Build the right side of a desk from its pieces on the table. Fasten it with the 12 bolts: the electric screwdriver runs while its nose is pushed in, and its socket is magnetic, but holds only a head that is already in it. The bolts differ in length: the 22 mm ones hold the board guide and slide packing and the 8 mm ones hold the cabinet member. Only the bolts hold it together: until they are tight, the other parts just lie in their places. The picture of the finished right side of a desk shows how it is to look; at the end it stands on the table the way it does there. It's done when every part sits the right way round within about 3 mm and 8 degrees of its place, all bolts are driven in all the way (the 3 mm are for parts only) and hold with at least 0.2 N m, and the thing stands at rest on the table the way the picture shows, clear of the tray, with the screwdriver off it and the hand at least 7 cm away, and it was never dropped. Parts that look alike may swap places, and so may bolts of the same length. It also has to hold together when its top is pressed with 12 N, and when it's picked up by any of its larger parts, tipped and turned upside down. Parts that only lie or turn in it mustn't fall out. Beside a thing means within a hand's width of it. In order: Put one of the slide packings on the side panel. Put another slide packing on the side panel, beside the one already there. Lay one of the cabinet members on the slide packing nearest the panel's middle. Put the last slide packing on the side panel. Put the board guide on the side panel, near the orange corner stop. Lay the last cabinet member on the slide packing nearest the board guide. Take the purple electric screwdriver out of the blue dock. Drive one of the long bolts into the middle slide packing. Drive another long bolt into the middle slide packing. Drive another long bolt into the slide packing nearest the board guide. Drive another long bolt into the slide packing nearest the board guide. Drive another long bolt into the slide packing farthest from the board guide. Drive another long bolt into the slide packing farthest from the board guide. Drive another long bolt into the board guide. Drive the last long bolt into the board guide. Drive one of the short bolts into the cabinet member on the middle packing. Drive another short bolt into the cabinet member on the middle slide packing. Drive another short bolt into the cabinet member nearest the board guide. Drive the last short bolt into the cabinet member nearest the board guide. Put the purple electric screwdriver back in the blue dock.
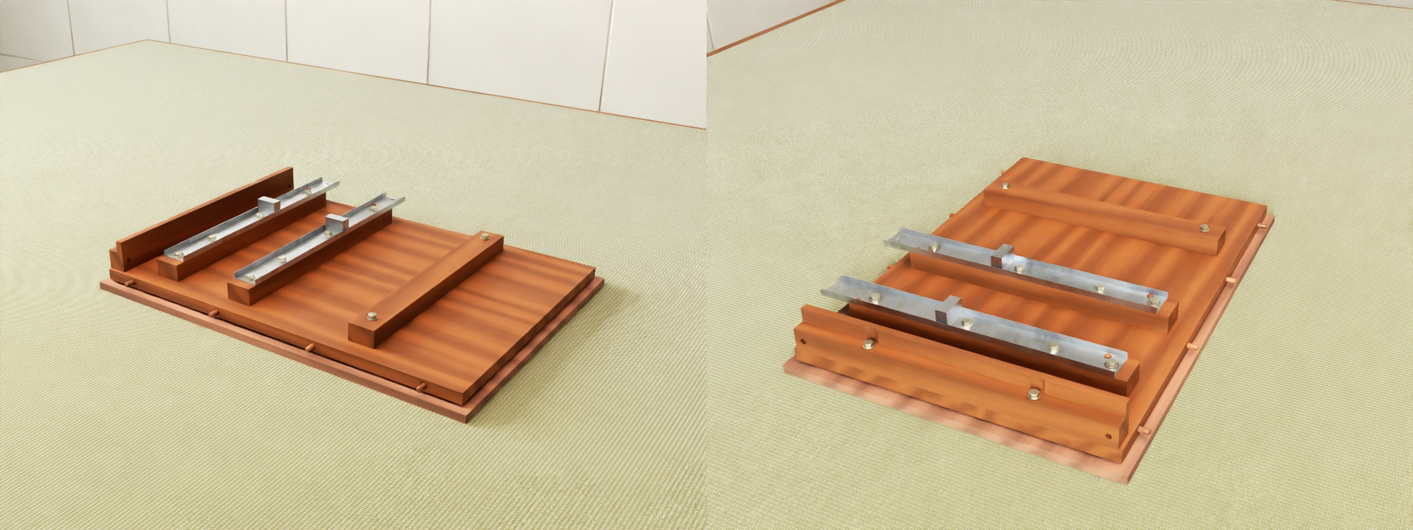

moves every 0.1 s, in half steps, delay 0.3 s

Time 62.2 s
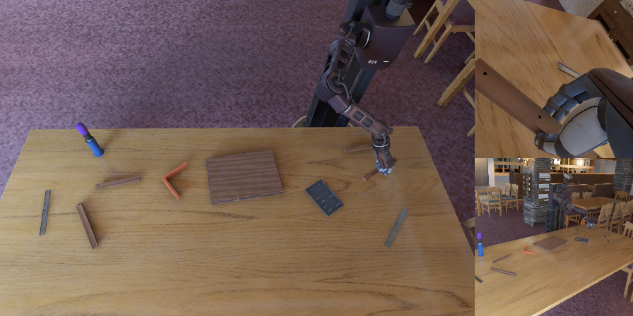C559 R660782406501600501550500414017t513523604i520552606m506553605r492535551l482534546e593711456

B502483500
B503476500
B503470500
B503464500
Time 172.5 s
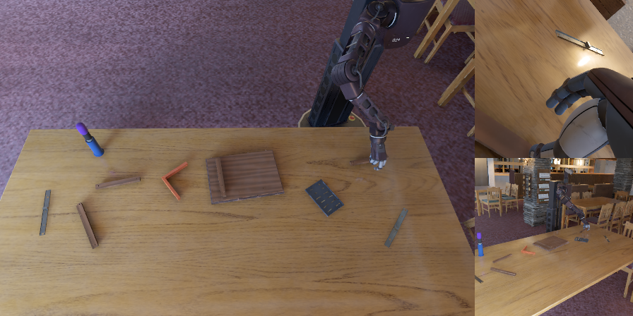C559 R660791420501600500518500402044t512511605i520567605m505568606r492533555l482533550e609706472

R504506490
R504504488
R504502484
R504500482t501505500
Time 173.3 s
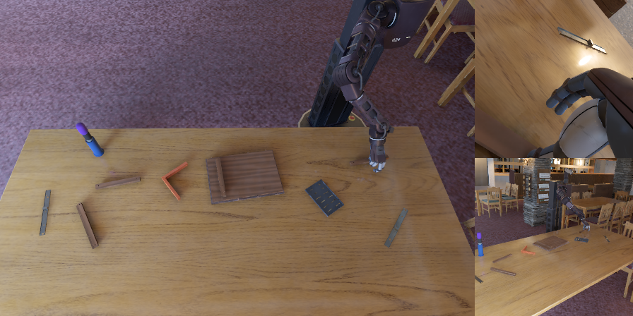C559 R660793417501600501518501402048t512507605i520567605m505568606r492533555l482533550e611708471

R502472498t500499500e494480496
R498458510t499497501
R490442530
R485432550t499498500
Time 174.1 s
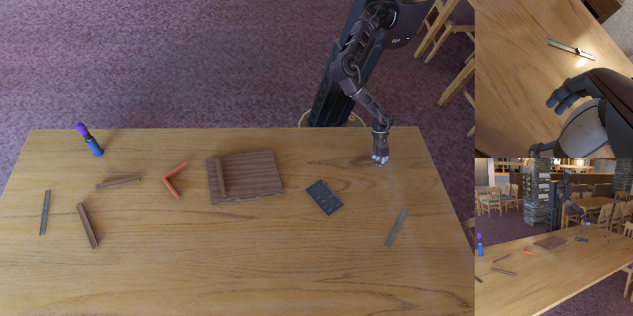C559 R658778422501600500518500402044t513511605i520567605m505568606r492533555l482533550e603699474

R485442556
R491460540
R496478522
R500492508
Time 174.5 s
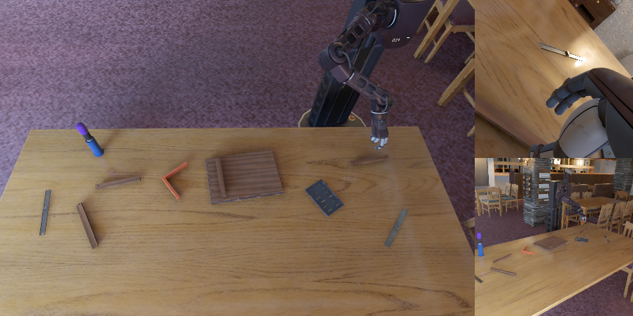C559 R654764436501600500518500402044t513511604i520567605m505568606r492533555l482533550e592693482

hold
hold
hold
hold
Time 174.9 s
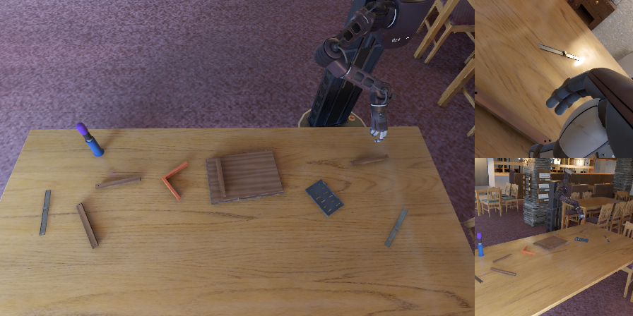C559 R653762437501600500518500402044t513511604i520567605m505568606r492533555l482533550e590692483

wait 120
R502500500498500500500
R502508498496500498500
R504520492492500498500t500501500m500499500
R508542482486498498500
R512560474478498496500t500503500i500499500m500498500e520536484
R516576468472496494500t500501500m500499500
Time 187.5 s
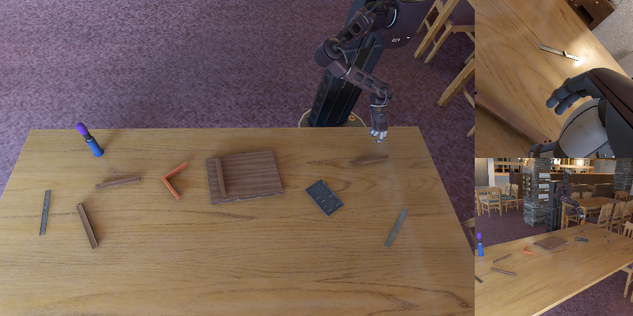C559 R653763437501600499518499402044t513511604i520567605m505568606r492533555l482533550e591693483

R515580466470496494500t500501500
R512584468472496494500i500499500
R510582474474496494500
R506570484482498496500e528554498
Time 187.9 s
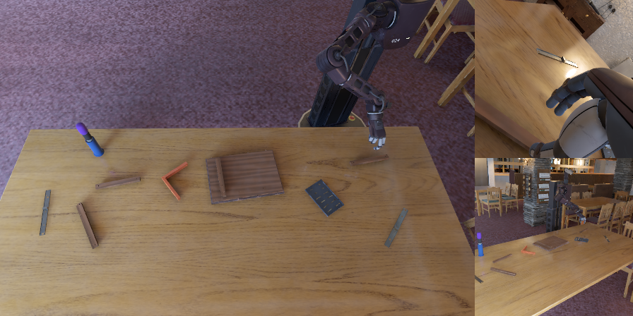C559 R656777430505598482520481404041t513513605i520567606m505566606r492533555l482533550e595702480

R504554492488498498500
R502538498
R502528500
R502516502
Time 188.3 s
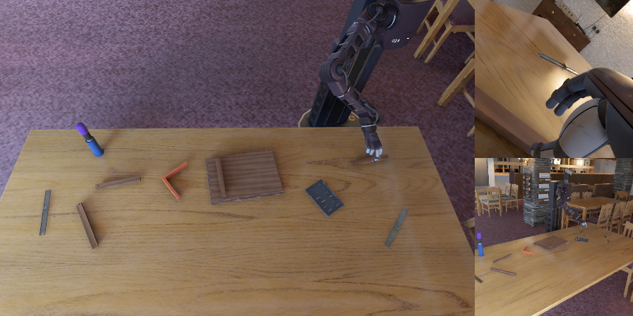C559 R657791426508595470521469407041t513513605i520566606m505566606r492533555l482533550e601713479

hold
R500506500
Rt500501501i500497500m500497500
Rt500504500i500495500m500494500
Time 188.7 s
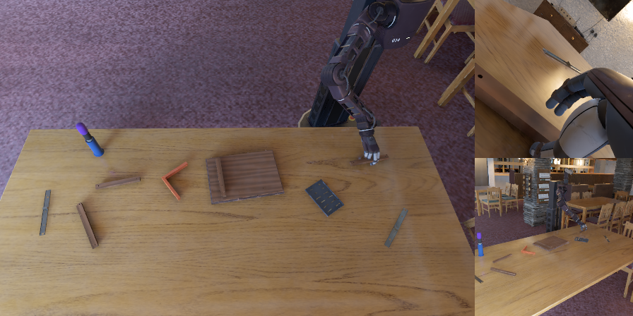C559 R658794426508595469522468408039t512514604i520566606m505566606r492533555l482533550e602715479

Ri500495500
Rt500505500i500494500m500494500
Rt500504500i500494500m500494500
Rt500503500i500494500m500494500
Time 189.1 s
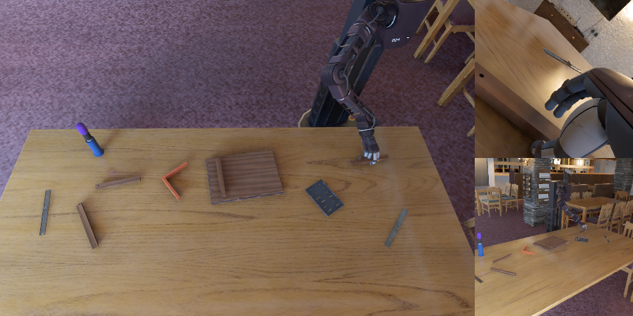C559 R658795426508595469522468408031t512517604i520561606m505560606r492533555l482533550e602716479

Rt500504500i500494500m500494500
Ri500494500m500494500
Rt500504500i500494499m500494499
Rt500502500i500498499m500498499
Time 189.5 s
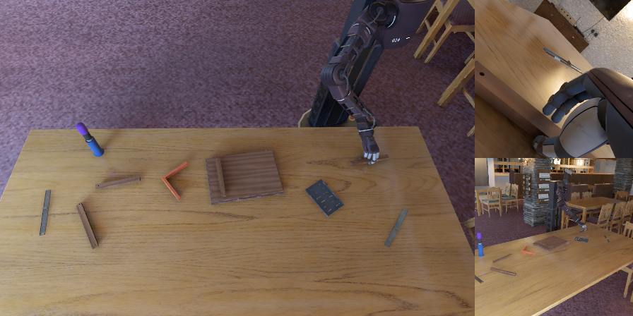C559 R658795425508595469522468408021t512521604i520554606m505554606r492533555l482533550e602716479

Rt501504499r500501499l500500499
Rr500500498l500500498
Rr500500497
Rm500498499l500500498
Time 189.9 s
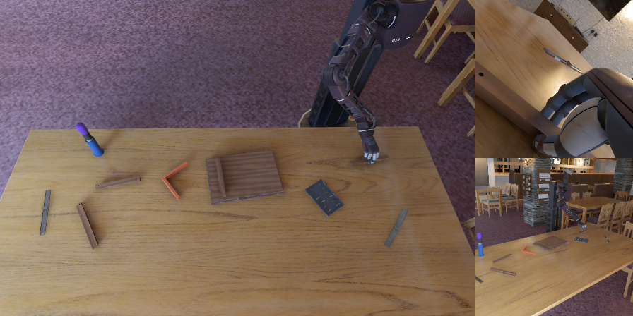C559 R658795425508595469522468408018t512521605i520552605m506552606r492534555l482533550e602716479

Ri499498499l500501498
Rr500501499
hold
Ri500498500
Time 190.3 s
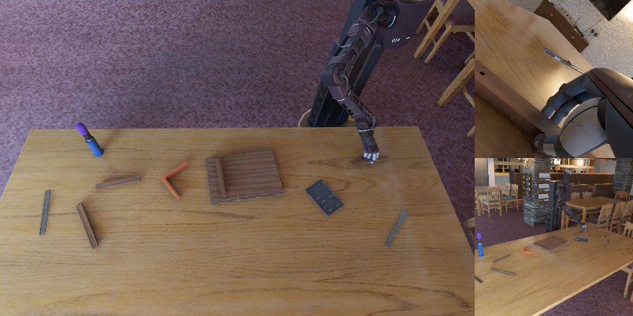C559 R657795425508595469522468408018t513522604i520552605m506552605r492534552l482533547e602716479

Rt500504499
R502502500502500500500
R502500498508500502500
R502500496518500504500
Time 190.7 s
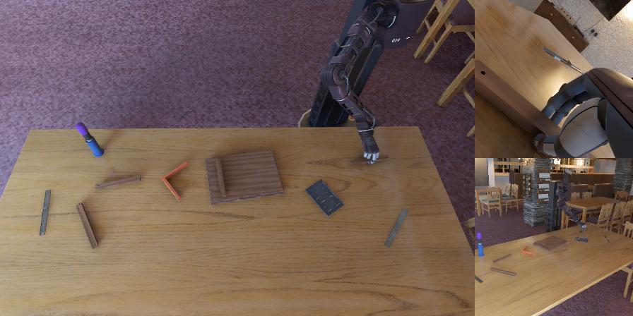C559 R657795425508595469522468408018t513522604i520552605m506552605r492535551l482534546e602716479

R504498492528502506500
R504496490534502507500
R506496490536500507500e529454466
R504494490536500507500
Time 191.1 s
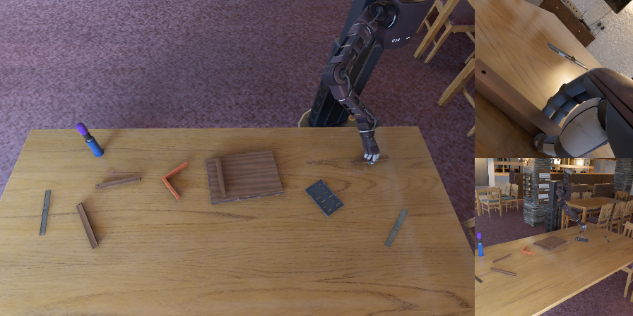C559 R657795425506598480522479405018t513522604i520552605m506552605r492535551l482534546e603713477

R504494488538500509500e538458467
R504494488538500509500
R504496490536500509500e540476475
R504496490536500509500e540486479
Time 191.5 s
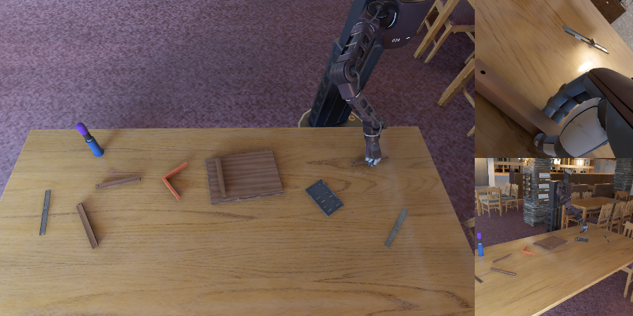C559 R658795423500600504522504403018t513522604i520552605m506552605r492535551l482534546e610705471

R504498492538500509500
R504498492538500507500e542510485
R504498492536500507500
R504500494536500507500
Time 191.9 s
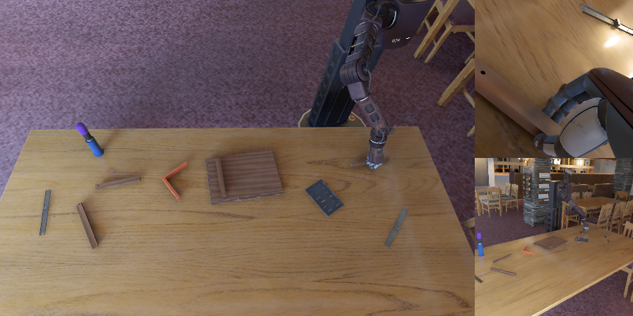C559 R658795422494596529521529407018t513522604i520552605m506552605r492535551l482534546e618701466

R504502492536500507500
R506502494534500507500
R506500498526500506500
R504498500516500504500
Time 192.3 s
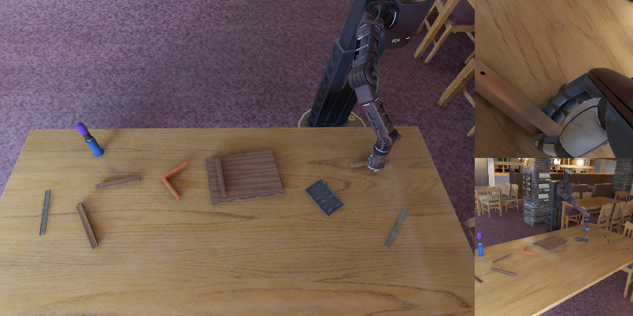C559 R658795420489585551519552417018t513522604i520552605m506552605r492535551l482534546e627707464

hold
hold
hold
hold
